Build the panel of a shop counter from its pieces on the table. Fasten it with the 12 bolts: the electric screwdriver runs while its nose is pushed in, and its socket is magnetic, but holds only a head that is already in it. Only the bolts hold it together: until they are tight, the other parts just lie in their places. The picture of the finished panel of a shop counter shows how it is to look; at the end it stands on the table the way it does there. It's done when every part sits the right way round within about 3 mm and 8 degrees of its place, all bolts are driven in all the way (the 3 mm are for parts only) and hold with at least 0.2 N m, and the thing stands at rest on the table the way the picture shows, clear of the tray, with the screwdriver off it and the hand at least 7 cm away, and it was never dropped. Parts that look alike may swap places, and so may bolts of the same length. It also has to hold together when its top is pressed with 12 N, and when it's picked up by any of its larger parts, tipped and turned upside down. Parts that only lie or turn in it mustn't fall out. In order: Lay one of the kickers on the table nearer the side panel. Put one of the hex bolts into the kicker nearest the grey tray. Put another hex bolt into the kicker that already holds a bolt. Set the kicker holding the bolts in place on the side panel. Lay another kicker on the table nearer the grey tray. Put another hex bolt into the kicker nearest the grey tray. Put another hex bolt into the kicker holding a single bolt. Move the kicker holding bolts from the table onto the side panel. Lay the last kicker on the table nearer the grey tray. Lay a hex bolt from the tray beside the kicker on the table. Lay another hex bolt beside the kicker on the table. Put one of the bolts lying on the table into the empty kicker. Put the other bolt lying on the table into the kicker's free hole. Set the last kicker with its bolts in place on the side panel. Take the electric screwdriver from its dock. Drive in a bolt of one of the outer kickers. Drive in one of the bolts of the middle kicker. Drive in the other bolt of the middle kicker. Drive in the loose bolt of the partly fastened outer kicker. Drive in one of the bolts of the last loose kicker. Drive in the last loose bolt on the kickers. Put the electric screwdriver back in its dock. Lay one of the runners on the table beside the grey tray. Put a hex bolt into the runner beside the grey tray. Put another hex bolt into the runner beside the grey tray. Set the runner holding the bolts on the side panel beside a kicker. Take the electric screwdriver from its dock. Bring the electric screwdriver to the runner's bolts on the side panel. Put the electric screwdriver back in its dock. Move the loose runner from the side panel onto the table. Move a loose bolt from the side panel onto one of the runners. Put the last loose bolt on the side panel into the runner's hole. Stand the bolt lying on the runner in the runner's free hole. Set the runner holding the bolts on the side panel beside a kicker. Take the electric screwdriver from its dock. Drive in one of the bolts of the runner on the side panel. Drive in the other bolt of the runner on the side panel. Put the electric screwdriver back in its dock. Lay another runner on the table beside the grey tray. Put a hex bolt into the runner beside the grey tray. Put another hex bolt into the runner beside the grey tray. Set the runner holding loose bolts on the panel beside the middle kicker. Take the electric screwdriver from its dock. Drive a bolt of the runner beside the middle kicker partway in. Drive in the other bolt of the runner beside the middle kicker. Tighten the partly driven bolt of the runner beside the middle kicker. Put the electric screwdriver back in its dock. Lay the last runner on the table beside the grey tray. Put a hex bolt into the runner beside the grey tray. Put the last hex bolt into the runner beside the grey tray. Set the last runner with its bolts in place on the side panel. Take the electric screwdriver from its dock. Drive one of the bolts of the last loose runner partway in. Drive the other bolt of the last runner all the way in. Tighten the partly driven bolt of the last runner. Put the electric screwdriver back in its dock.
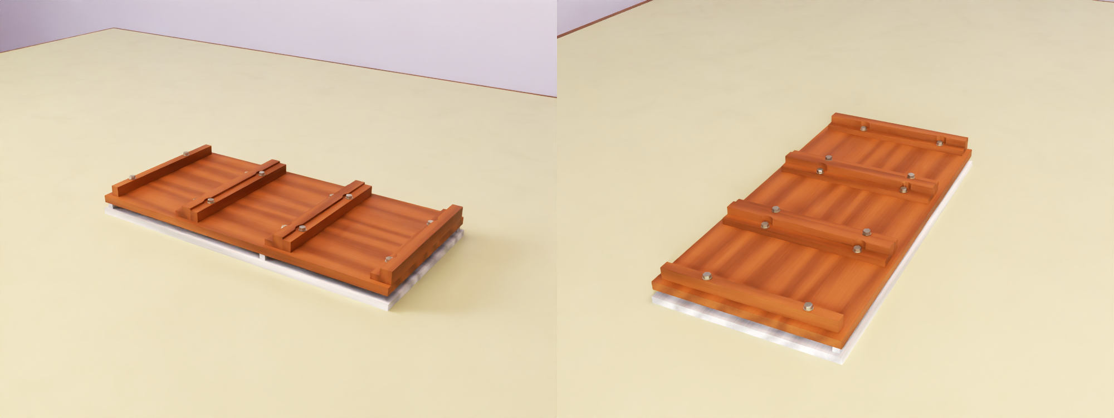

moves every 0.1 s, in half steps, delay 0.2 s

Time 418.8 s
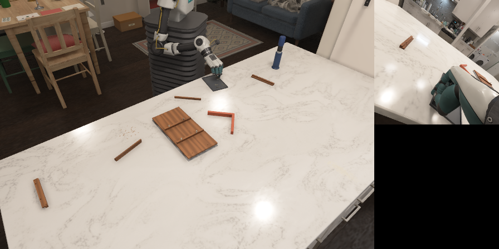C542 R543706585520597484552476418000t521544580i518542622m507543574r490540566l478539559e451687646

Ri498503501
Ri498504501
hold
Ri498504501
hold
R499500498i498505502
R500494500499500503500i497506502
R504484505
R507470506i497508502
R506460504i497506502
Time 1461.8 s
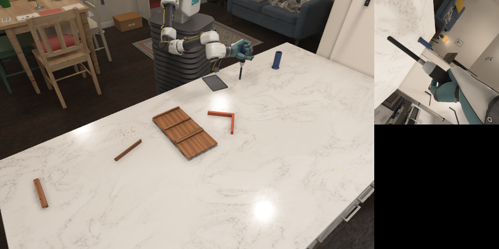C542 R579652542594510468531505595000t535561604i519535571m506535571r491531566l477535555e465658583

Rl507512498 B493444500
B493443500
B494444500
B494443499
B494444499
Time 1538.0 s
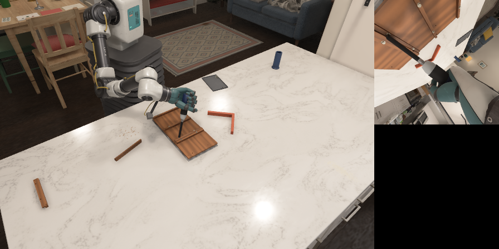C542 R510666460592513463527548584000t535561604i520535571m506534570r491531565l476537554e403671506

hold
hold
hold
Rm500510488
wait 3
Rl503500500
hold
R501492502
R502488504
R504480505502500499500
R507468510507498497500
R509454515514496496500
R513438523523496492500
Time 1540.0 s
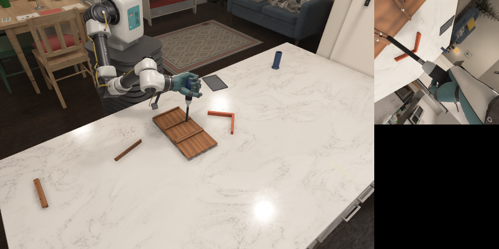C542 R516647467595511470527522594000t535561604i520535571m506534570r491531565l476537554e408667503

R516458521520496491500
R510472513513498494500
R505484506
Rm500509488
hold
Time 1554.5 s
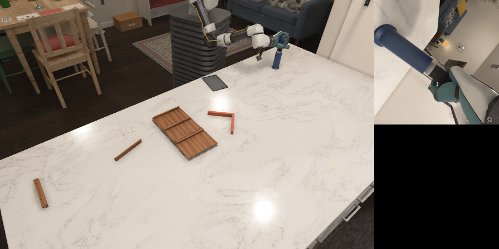C542 R650668610596509475525507597000t535561604i519535571m505534570r490531566l476537555e537675647

hold
Rr499510487
R499498503t499501500i501502499m500504496r500504495l501500500
Rt499490509i500498517m500503507r500502500l501499501
Rt494465521i502519546m500517535r499506524l502496514
Rt486445520i502556553m499547551r497528548l500506539
Rt487443510i503568534m499566543r496566550l496539551
Rt488462500i500550506m499548519r498562530l491567533
Rt491480496i499521496r500540507l494556509
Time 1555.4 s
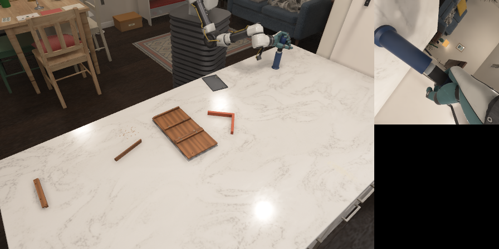C542 R649668610596510475525507597033t527519626i522570626m505563617r489545605l478536584e537675647

Rt493491497i499507498m500512499r501515499l500527496
Rm500509499r500510498l503509496
Rr500508499l502505497
Rl501505497
Rt500499500r500502500l500504498
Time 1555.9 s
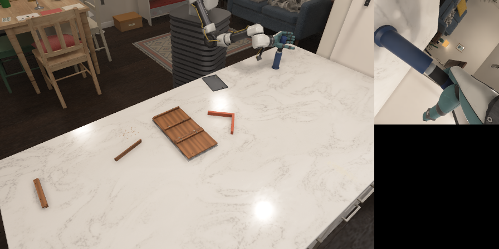C542 R650668610596509475525507597096t515489623i521605624m504606625r488603622l472600605e537675647

Rl500502499
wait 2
R499496503
R493496503l500499501
R485494507
R468494513l501500500
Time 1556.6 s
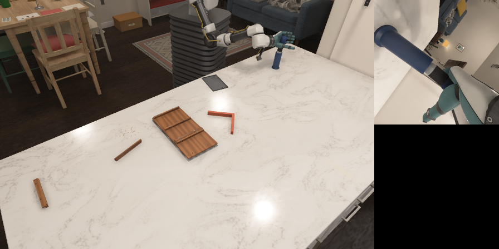C542 R649668610596509475525507597096t515488623i521606624m504606625r488607622l472604602e537675647

R453492517l500501500
R435490521
R425488524
R424488527
R430490524
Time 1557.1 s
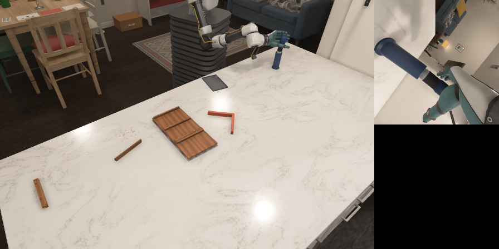C542 R639667613596509475525507597096t515488623i521606624m504606625r488607622l472604602e524680648

R445492519
R463496515
R481498511
hold
R499496503
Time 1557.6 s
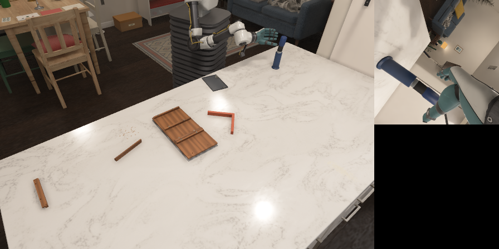C542 R624666618596509475525507597096t515488623i521606624m504606625r488607622l472604602e509682646

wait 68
Ri499500500m500497500
Ri497500500m500481498r500487501l501497502
Ri496500500m500453483r500459494l502478507
Ri495500500m501444460r502439467l506444495
Rm502461455r502450450l507439467
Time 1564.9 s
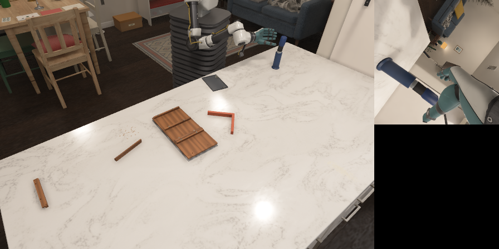C542 R624666618596509475525507597096t515488623i519606624m504593624r488598623l472602603e509682646

Rm502485468r503477456l505462454
hold
Rm500499496l500500487
Rr500501495l500500495
Rm500500499l500501496
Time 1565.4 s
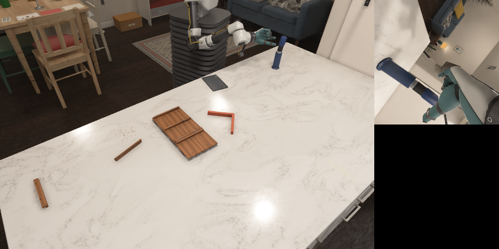C542 R624666618596509475525507597072t515487623i515606624m506544575r490540570l479539564e509682646

Rr500500498l501500498
Rl500500499
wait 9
R496498500t500512501i500484500
R491500495503504501500i500482498
R484504485509508505500t500513501i500485495
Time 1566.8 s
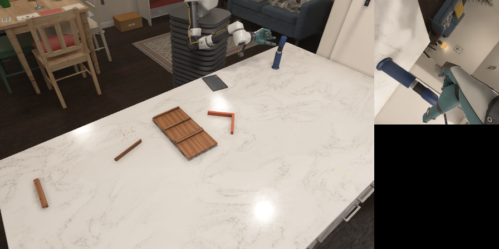C542 R624666618596509475525507597071t515488623i515605624m506544574r490540566l478539560e509682646

R476504476517514508500t501509496i501486483
R466508465522520510500t500511490i501489486
R458512458526524512500t501512483i501490490
R457512454526526512500t500510486i501491498
R457510454528528513500t501511492i501495500
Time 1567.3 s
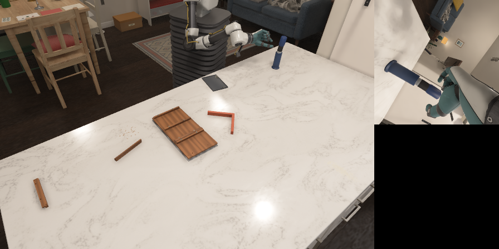C542 R619668611592518466535497594036t516509618i516577609m506544574r490540566l478539560e500679642

R458510451528528513500t501510497i501495500
R457508450528528513500i500499500
R455508450528526513500t500503499i501494498m500500499r500500499l500501499
R454508453528526513500t500510496i502486494m500500497r500500497l501500497
R454510453526528514500t502519492i504479489l501500497
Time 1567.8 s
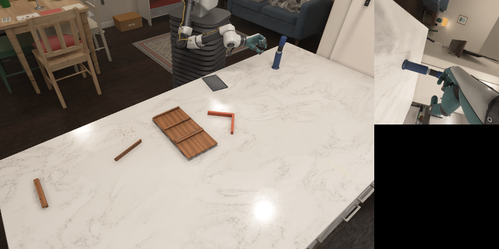C542 R607673598580538453556481580017t517524606i517569608m506544574r490540566l478539560e487673636

R458510451526528514500t502519493i503484492m500500497r500500497l501501497
R458510453528528513500t500494504i498511506m500500502r500500502l500500502
R458512451528528513500t499489504i497515507r500500502l500500502
R458514453528528513500t499489504i497513506
R461512454528526513500m500500501r499500501l500500501
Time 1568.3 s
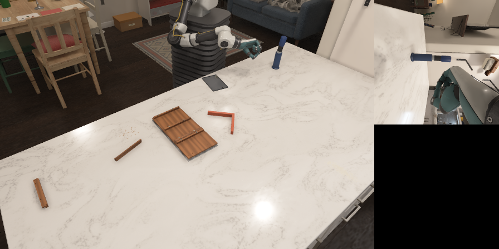C542 R596677585563559449575471559001t518535604i519558604m506544572r491540564l479539558e478666630

R459508455528528513500i500501501m500500501
R456508452529528515500
R455510450529528515500
R458512449528526513500
R458514447528526513500
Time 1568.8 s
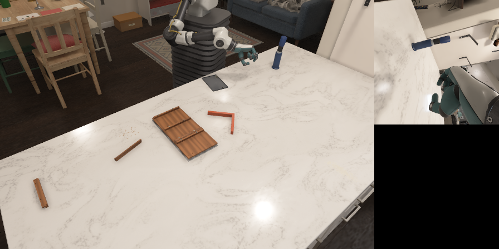C542 R583681572541579455591470530012t517527606i518566608m506544574r490540566l479539559e474658625

R456512448528528513500
R457508450526528514500
R460506448526526514500
R461510445529526515500
R460514448528526513500
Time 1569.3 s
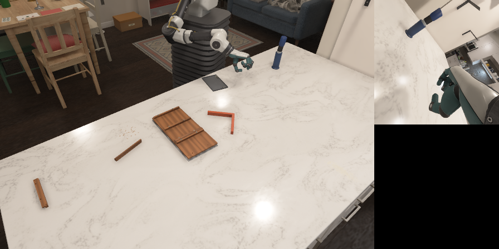C542 R573685560524591467597476504012t517527606i518566608m506544574r490540566l479539559e475652620

R457516450528528513500
R457514450526528514500
R460510448526526514500
R466508450524522513500
R473506462518518511500
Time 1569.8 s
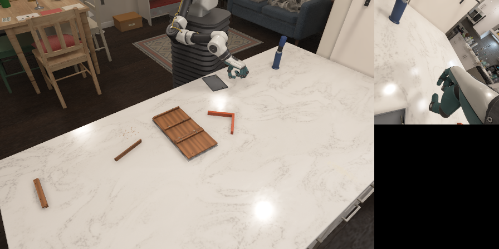C542 R562690547507599487597490478012t517527606i518566608m506544574r490540566l479539559e485653617

R480502476512512508500
R488500488506508504500
hold
hold
R499496503500500500500
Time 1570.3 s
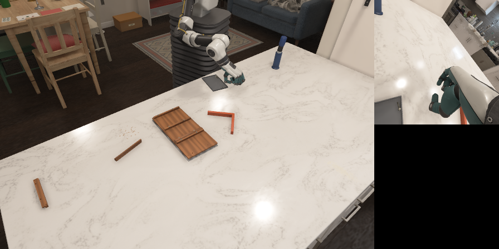C542 R557692540500600500594500466012t517527606i518566608m506544574r490540566l479539559e493652614

R499496503
hold
hold
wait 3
B500498499
B501493497
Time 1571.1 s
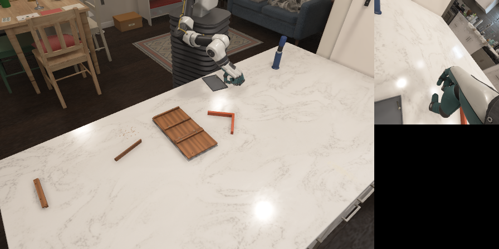C542 R557692540500600500594500466012t517527606i518566608m506544574r490540566l479539559e493652614

B501487495
B502482494
B502477492
B503472489
B503466487
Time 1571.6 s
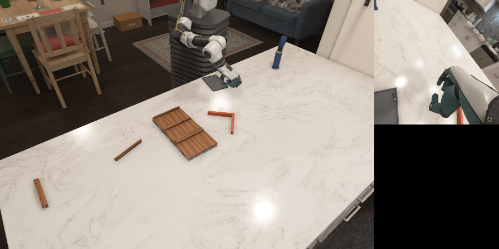C542 R548692531500600500593500463012t517527606i518566608m506544574r490540566l479539559e488652608

B503462486
B503458485
B504454483
B504450481
B504448480
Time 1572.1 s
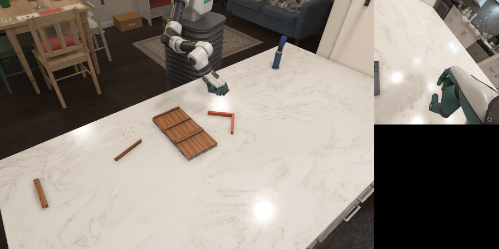C542 R529692514500600500591500459012t517527606i518566608m506544574r490540566l479539559e471652593

B505446480
B505444479
B505442478
B504440478
B504440478
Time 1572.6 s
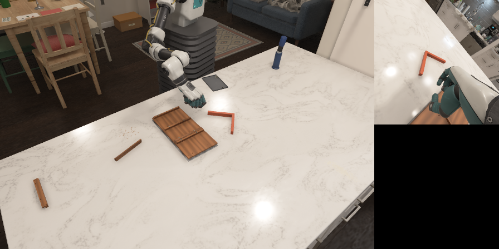C542 R498692489500600500588500452012t517527606i518566608m506544574r490540566l479539559e446652572

B505441478
B505442478
B505443479
B504444479
B504447480
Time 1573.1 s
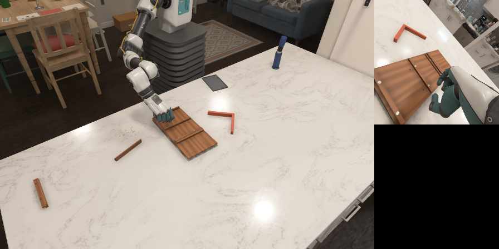C542 R463692465500600500584500445012t517527606i518566608m506544574r490540566l479539559e418652552

B504449481
B504452482
B504455483
B504460485
B503464487
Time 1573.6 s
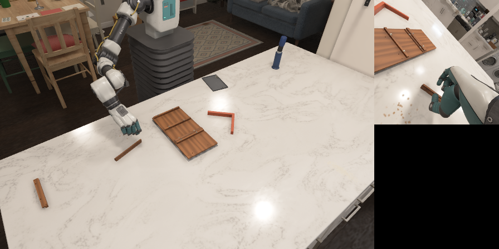C542 R432692447500600500580500440012t517527606i518566608m506544574r490540566l479539559e393652537

B503469489
B502474490
B502479492
B502484494
B501490496
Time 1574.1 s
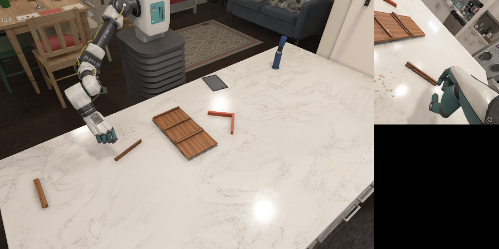C542 R413692437500600500577500436012t517527606i518566608m506544574r490540566l479539559e378652529

B500495498
hold
hold
hold
hold
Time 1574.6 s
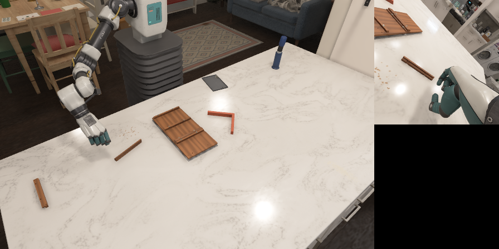C542 R410692436500600500577500436012t517527606i518566608m506544574r490540566l479539559e375652527

hold
hold
hold
hold
hold
hold
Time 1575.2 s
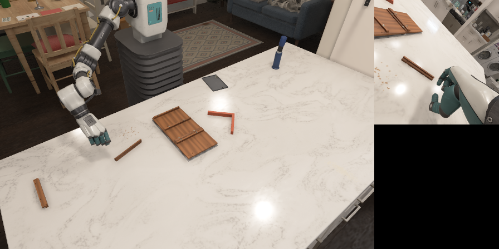C542 R410692435500600500577500436012t517527606i518566608m506544574r490540566l479539559e375652527

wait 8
R500502500
R498512496
R498522492
R497528488
R498526490
R499522494
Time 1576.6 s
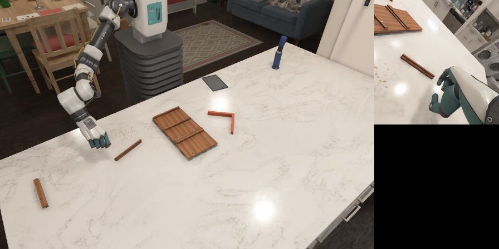C542 R409696433500600500577500436012t517527606i518566608m506544574r490540566l479539559e379653526

R499512498
hold
hold
hold
hold
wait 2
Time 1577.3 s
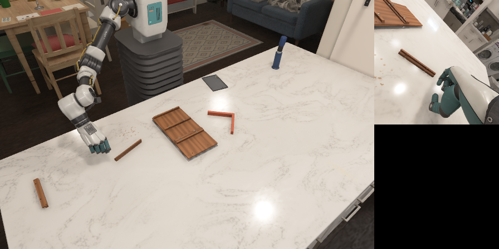C542 R409700432500600500577500436012t517527606i518566608m506544574r490540566l479539559e381654525

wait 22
R504496505t499491502i499508500
R518494505t498489502i498510500
R536496505t499492501
R561500509497498499500t499497499
R583504512496498497500t500500499
R596506517496500495500t500500499
R595504515
